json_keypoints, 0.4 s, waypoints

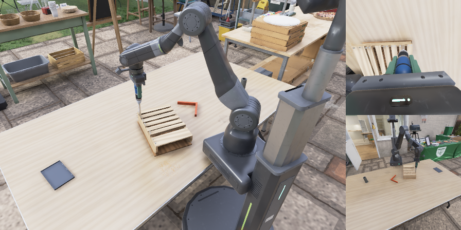R 513 317 989, 0 2 -100, 100 -2 0, 32. Base. Camera -498 633 1645, 71 -36 -61, -46 -89 0
{"arm": {"points": [512.6, 315.4, 1109.4, 486.7, 317.9, 989.4, 538.6, 317.0, 989.4]}, "base": [0.0, 0.0, 0.000]}

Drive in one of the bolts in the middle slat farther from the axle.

{"arm": {"points": [512.5, 315.5, 1109.9, 502.5, 317.5, 989.9, 522.5, 317.2, 989.9]}}
